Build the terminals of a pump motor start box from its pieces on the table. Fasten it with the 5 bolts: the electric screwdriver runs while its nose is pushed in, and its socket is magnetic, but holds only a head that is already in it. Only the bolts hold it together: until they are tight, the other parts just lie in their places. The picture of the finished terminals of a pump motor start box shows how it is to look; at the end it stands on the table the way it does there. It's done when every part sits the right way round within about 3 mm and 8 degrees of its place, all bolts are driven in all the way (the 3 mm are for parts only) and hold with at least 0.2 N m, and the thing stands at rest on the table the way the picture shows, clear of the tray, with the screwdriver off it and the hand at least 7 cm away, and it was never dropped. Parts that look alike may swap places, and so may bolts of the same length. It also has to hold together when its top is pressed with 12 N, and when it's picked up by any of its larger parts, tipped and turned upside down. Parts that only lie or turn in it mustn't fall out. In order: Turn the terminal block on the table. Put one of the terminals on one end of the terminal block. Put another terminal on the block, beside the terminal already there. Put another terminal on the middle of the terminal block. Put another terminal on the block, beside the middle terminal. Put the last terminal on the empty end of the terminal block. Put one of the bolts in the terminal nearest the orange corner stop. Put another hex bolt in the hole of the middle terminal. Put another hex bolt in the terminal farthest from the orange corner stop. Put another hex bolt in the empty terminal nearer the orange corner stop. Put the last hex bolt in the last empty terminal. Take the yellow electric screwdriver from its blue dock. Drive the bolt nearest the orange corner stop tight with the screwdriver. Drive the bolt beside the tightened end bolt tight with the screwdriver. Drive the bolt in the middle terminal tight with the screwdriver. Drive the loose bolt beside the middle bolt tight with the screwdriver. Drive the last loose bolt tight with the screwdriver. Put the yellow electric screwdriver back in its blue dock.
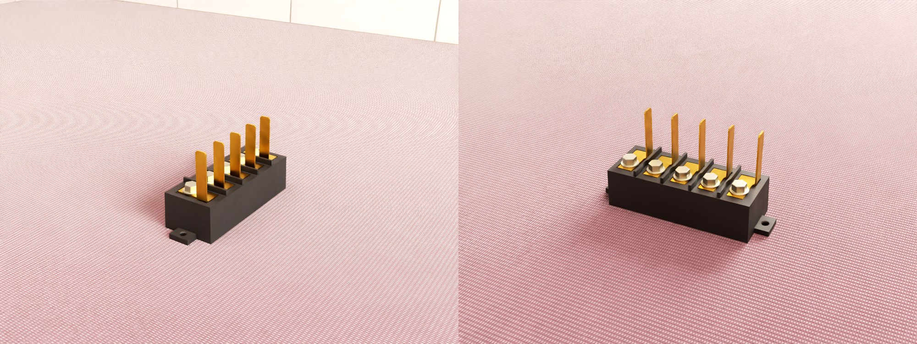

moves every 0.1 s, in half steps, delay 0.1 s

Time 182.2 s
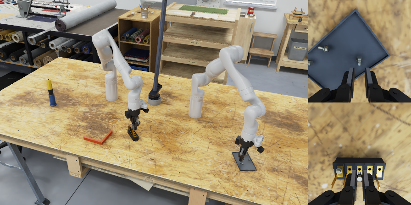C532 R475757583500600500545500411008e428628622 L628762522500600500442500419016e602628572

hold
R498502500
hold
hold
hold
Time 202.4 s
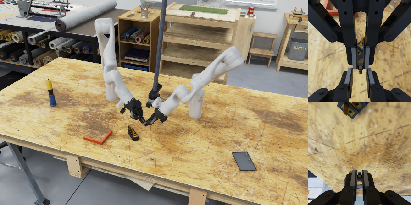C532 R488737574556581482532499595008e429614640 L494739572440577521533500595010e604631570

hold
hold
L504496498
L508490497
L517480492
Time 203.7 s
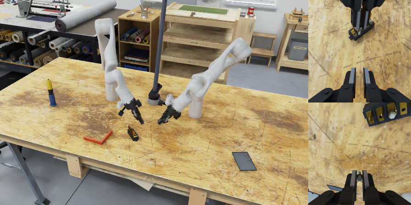C532 R486739574549586484482527594008e430614640 L519733566446582519520491598011e618622585

R492508499469430523500 L600522482510476481500
R494508499469430523500 L602520482510476481500
R494510499472430521500 L600520482508476483500
R496510500474430521500 L602522482508476483500
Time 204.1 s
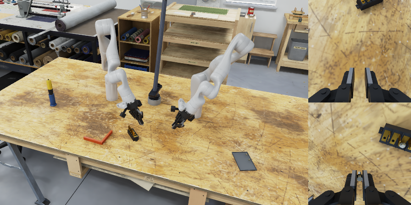C532 R485740574541590487434539564008e430615638 L540738562454587516501483598016e621618593

R492508499474428521500 L602524484508476481500
R494508499476428520500 L602522484508476481500
R494508501478428520500 L602522484506474483500
R494510501480426520500 L602522482504474482500
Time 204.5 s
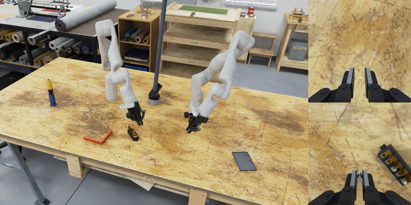C532 R484742574533594490407534513008e431617636 L562743558462592513480478596016e623616598

R496508500480424518500 L600524482504474482500
R494510499484426518500 L599522478504474482500
R494506499484426518500 L599522480504474482500
R494508501486426517500 L595520480504474484500
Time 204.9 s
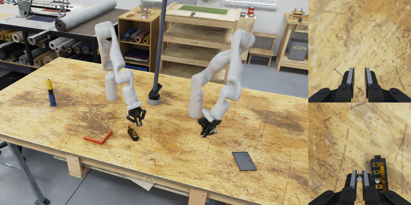C532 R483744574524597492412519457008e430619633 L583747554471595509459479589016e624616600

R494510501488426517500 L594520482502474484500
R494508499490428515500 L594522482502476484500
R496506500492428515500 L594524482502476484500
R492508499492428515500 L592526483500474484500
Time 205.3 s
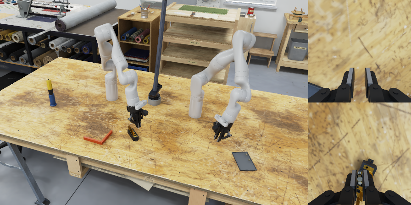C532 R482746574516599495447504416008e430622629 L604752551481598507442483579016e626617599

R494508499495428514500 L590522483500474484500
R494508499497430512500 L588520485499476486500
R494506499499432512500 L586520483497476486500
R494508499499434512500 L590522483497476486500
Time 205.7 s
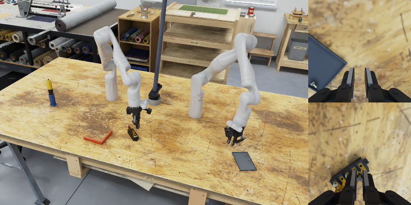C532 R480747574508600498497498400008e429626625 L623757547490599504426490567016e627620597

R496512502501434512500 L592520481497476486500
R498520500501446508500 L584518485497478488500e519518490
R496528498501462506500 L566516489497482492500
R496534498500480504500 L541510492497488494500
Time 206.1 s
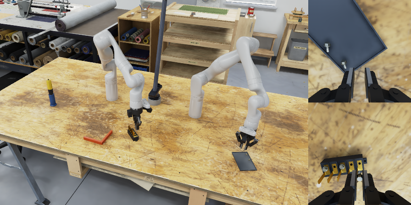C532 R479750574501600500539499408008e430631621 L641761544498600501416498553016e631623594

R500536500500492502500 L521504496
R502528502500498500500 L504500496
R500520502
R500508500 L500500500
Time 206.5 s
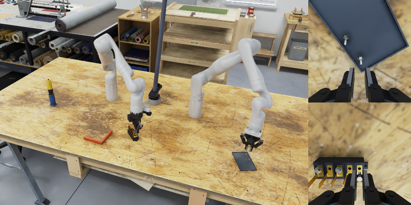C532 R479757574500600500545500411008e431634618 L645762543500600500414500550016e632624594

hold
hold
hold
hold
hold
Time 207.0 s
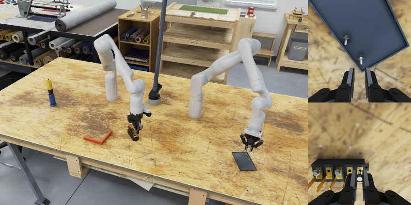C532 R479758574500600500545500411008e431634618 L645762543500600500414500550016e632624594

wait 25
L498500498500498498500
L494504495497498494500
L489508489493496487500
L488514485490492479500
